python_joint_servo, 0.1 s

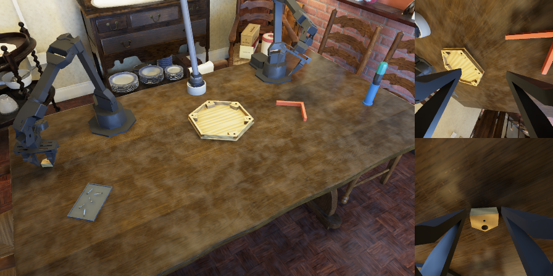R joints -59 13 114 -5 59 -31, 223 -771 783, -12 5 -99, -41 -91 1, 51. L joints 13 -17 120 33 74 -40, 310 301 953, -3 -53 -85, 70 59 -39, 66. Camera 1238 -594 1619, -66 35 -66, 47 88 0
right.servo_j([-1.026, 0.226, 1.998, -0.094, 1.026, -0.549])
right.gripper.move(0.051)
left.servo_j([0.234, -0.293, 2.088, 0.574, 1.286, -0.705])
left.gripper.move(0.066)

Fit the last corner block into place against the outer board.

right.servo_j([-1.028, 0.235, 2.007, -0.096, 1.008, -0.549])
